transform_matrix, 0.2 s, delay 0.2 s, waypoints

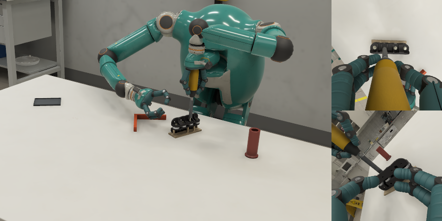R 496 -40 85, 26 96 -6, 70 -23 -68, 22, tips 0 -20 129, 12 19 131, -12 19 131. L 486 62 174, 4 -1 -100, 88 -48 4, 22, tips 0 20 145, 12 -18 146, -12 -20 147. Base. Camera 2035 654 772, -84 -38 -38, -43 90 5
right matrix: 0.670 0.697 0.257 0.496 -0.132 -0.229 0.965 -0.040 0.731 -0.680 -0.062 0.085; gripper: 0.022; thumb: 0.000 -0.020 0.129; index: 0.012 0.019 0.131; middle: -0.012 0.019 0.131
left matrix: 0.481 0.875 0.044 0.486 0.876 -0.481 -0.010 0.062 0.012 0.043 -0.999 0.174; gripper: 0.022; thumb: 0.000 0.020 0.145; index: 0.012 -0.018 0.146; middle: -0.012 -0.020 0.147
base: 0.000 0.000 0.000

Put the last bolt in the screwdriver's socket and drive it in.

right matrix: 0.670 0.697 0.257 0.496 -0.132 -0.229 0.965 -0.041 0.731 -0.680 -0.061 0.085; thumb: 0.000 -0.021 0.130; middle: -0.012 0.019 0.130
left matrix: 0.480 0.876 0.046 0.485 0.877 -0.480 -0.010 0.062 0.013 0.045 -0.999 0.169; gripper: 0.007; thumb: 0.000 0.001 0.137; index: 0.012 -0.005 0.141; middle: -0.012 -0.004 0.140
